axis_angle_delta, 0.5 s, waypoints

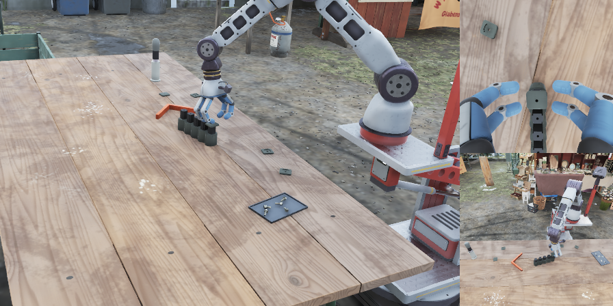R 791 -291 857, -7 18 -98, 96 27 -2, 47, tips 18 -32 130, 18 31 131, -18 31 130, -18 -31 130. Base. Camera 1537 1196 1544, -43 -79 -44, -89 45 7

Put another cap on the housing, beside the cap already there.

position: 0.2 -0.5 0.7; rotation: -0.33 -0.94 0.00 1.3; thumb: 0.0 0.0 0.0; index: 0.0 0.0 0.0; middle: 0.0 0.0 0.0; ring: 0.0 0.0 0.0
